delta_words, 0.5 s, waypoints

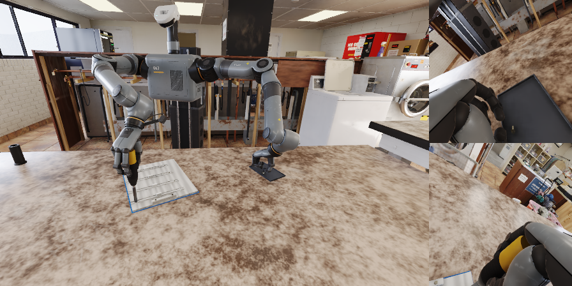R -269 339 580, 1 100 -5, -29 -4 -96, 27, tips 18 27 123, 26 71 125, 6 69 124, -14 42 56. L 231 461 797, 0 100 3, 64 2 -77, 1, tips 17 -33 108, 25 -59 109, 6 -44 75, -13 -40 66. Base. Camera 1245, 1 38 92, 100 -2 0

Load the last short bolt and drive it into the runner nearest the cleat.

R down 4 tipaway 0 close 15t504533487i500482495m499485495r500500500 L down 1 near 1 tipaway 0t500500500i500500500m500500499r500500500
